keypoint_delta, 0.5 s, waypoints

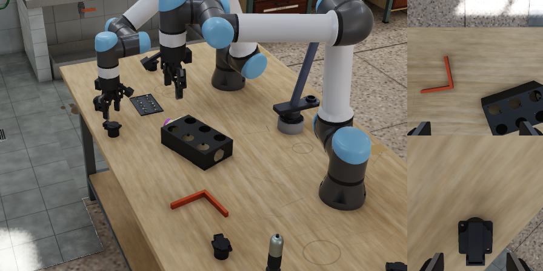R -318 1080 1784, 0 100 -1, -44 -1 -90, 64. L -76 821 1491, 0 100 0, -41 0 91, 85. Camera 1946, 1 55 83, 100 -2 0

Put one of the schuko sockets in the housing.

R500549499499500502499501502 L500500500
